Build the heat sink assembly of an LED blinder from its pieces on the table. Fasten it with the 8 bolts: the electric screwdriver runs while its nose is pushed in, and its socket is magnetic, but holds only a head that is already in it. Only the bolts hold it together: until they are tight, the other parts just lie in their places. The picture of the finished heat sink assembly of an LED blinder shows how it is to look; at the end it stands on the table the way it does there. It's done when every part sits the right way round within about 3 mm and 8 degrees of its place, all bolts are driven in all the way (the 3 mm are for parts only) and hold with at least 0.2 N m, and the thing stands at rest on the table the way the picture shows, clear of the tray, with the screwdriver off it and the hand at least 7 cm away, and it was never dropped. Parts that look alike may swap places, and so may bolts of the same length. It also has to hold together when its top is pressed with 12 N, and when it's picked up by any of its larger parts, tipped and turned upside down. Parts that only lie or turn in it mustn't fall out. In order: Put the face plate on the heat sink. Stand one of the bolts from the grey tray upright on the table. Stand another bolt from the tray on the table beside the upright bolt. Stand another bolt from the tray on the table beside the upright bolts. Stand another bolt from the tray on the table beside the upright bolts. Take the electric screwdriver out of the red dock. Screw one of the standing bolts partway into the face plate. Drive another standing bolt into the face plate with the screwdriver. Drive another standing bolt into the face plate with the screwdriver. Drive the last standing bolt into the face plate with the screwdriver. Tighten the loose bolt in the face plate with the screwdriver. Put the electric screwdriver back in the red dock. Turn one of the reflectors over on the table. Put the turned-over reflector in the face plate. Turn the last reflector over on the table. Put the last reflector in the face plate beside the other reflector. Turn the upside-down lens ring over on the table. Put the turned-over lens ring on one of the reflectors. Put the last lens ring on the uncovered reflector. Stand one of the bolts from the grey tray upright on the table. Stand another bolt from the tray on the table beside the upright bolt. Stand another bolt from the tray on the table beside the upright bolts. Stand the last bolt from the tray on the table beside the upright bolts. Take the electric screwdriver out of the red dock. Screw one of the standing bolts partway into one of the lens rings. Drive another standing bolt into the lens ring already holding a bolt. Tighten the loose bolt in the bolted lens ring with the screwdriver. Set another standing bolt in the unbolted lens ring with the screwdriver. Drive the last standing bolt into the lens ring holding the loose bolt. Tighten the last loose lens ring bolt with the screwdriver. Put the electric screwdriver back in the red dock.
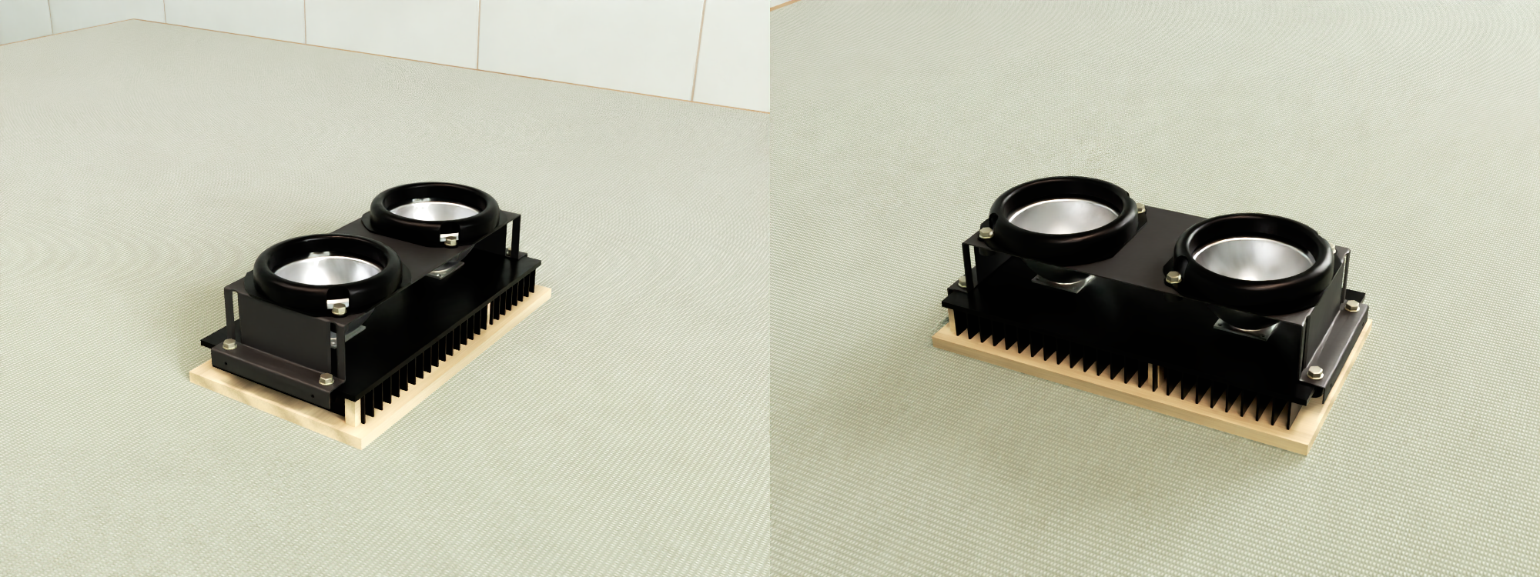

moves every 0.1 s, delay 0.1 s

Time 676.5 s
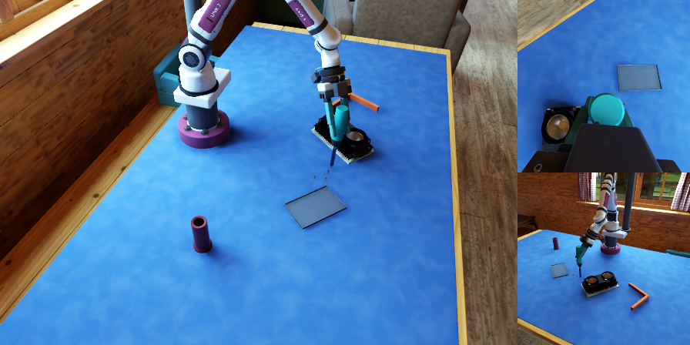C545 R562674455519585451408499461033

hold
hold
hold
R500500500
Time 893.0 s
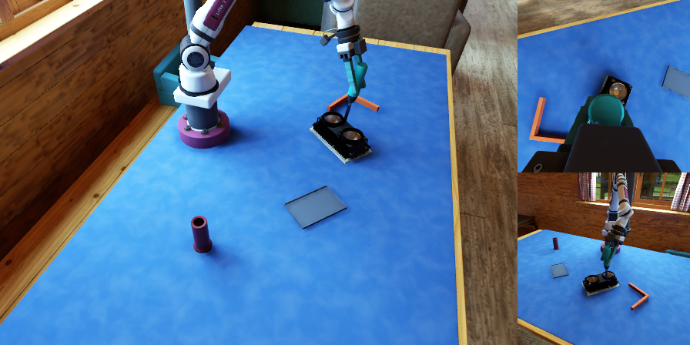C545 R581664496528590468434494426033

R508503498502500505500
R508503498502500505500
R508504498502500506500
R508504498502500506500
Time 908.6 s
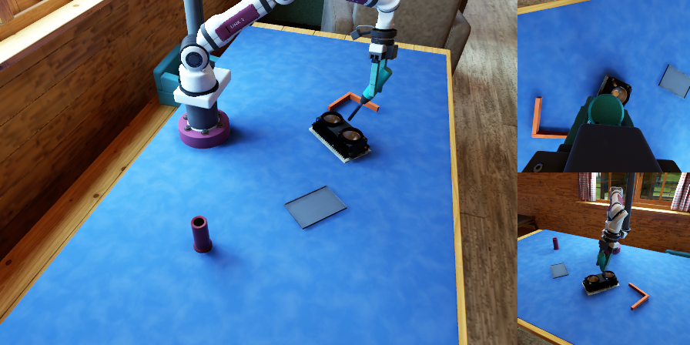C545 R592663492503597475437483425033

R489492485499501499500
R482494479499502498500
R474493472499502498500
R468491466499503498500
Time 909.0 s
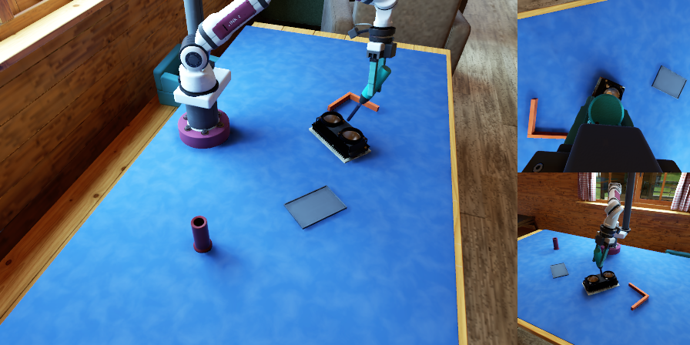C545 R587660485505596474435484426033

R464491463498503498500
R463493461498503498500
R463493460498503498500
R463493459498504498500
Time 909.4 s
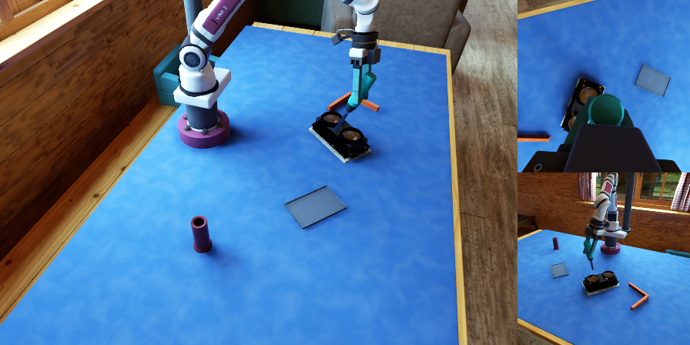C545 R572657469509596472432486428033

R462492460498504498500
R462492461498503498500
R462492461498503498500
R461492461498503498500
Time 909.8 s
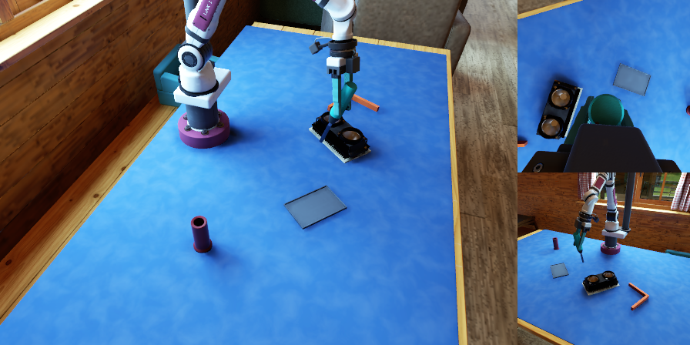C545 R557655452512595470428488432033

R461493462498503497500
R462494462498504497500
R460493461498504498500
R459492461498503498500
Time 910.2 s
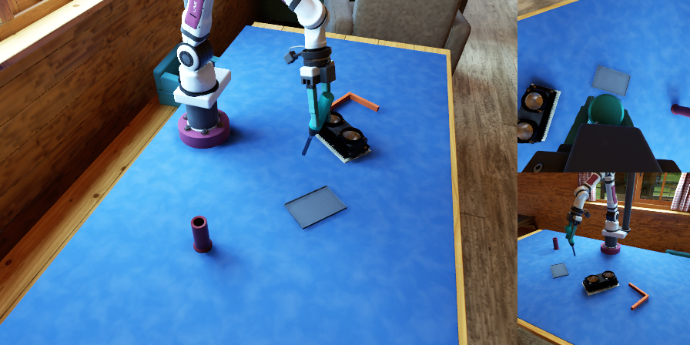C545 R541652436516593468424491435033

R458491463497503498500
R457491466497503498500
R457492466498504498500
R457492465498504498500
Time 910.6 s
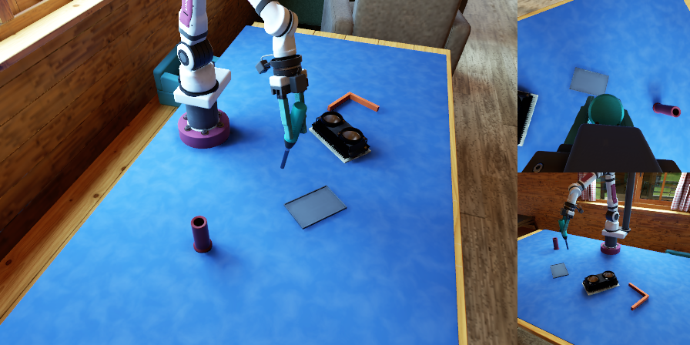C545 R523649422519592465422492438033

R457492464498503498500
R457493465498503498500
R457494466498504498500
R456494467497504498500
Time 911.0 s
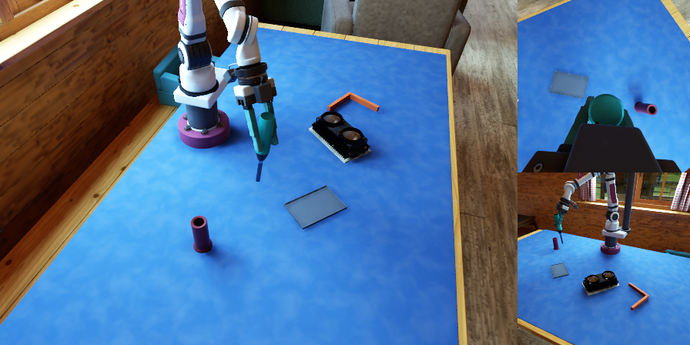C545 R505647407522590462419495442033

R455493467497503497500
R455492467498503497500
R456494469498503498500
R459497471498503498500
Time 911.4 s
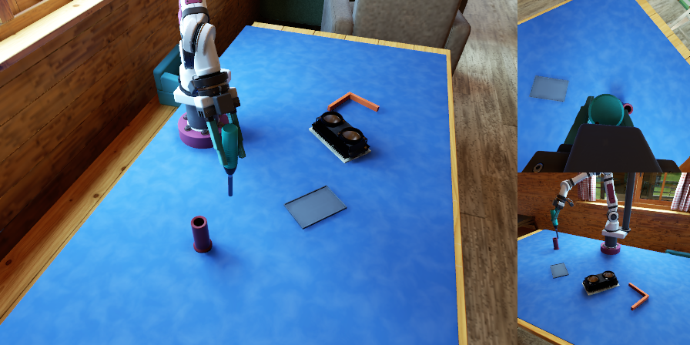C545 R487644394525588459416498445033

R465503476498503498500
R472511481499503499500
R481522487499502500500
R489533492
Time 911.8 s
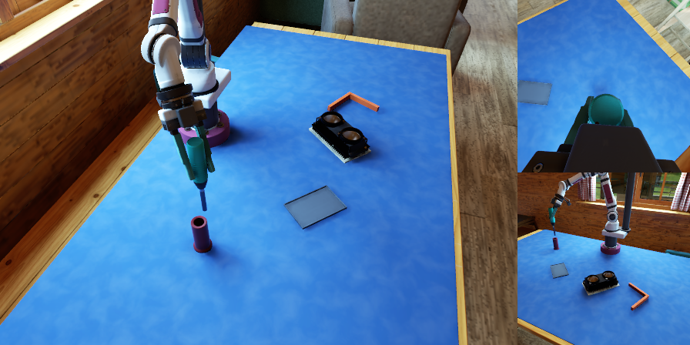C545 R474647385525587457414500449033

R495540497
R498543499500500500500
R499539500
R500532501
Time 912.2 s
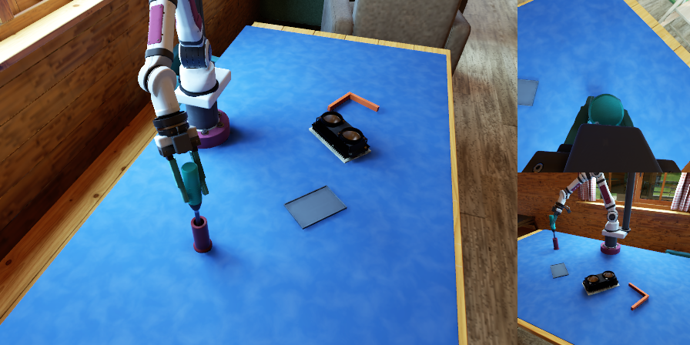C545 R472664383525586456414499449033

R501524502
R501518501
R500512501
R500507500
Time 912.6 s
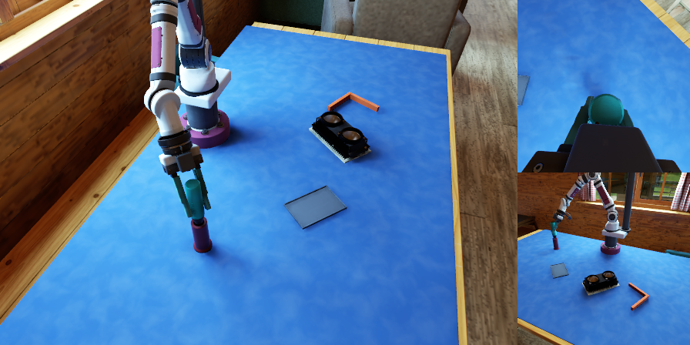C545 R472674384525586456414499449033

hold
R501501500
hold
hold
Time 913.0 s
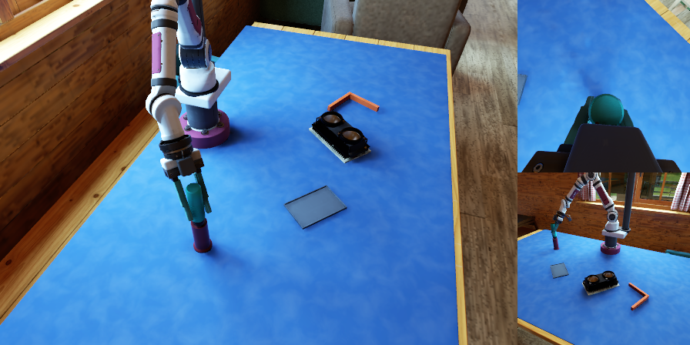C545 R472675384525586456414499449033

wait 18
R500500500500500499521
hold
hold
hold
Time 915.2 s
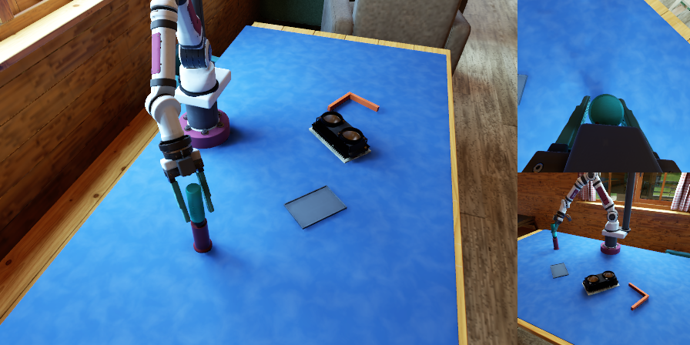C545 R472675384526586456414500449054

hold
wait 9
R500498501
R498492504
R496483508
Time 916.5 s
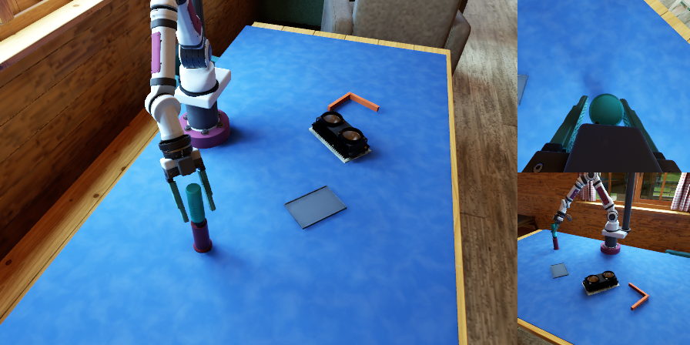C545 R472674384526586456414500449054

R492471513
R490464517
R491469515
R494479511
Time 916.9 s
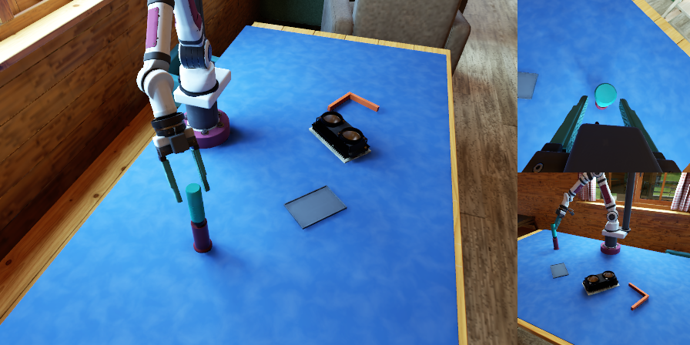C545 R468661390526586456414500449054

R497490505
R499497502
hold
hold
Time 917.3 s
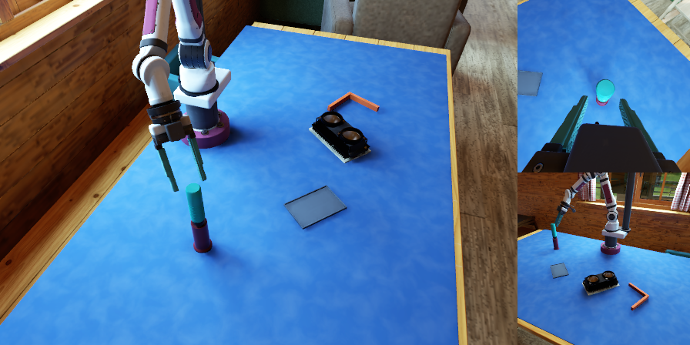C545 R467658392526586456414500449054

hold
hold
hold
hold
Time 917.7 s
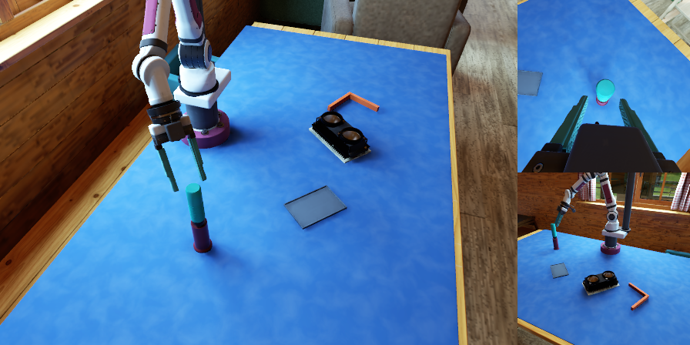C545 R467658392526586456414500449054

hold
hold
hold
hold
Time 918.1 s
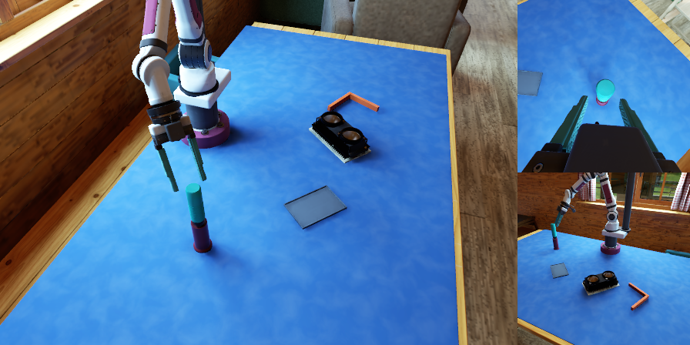C545 R467658392526586456414500449054

done
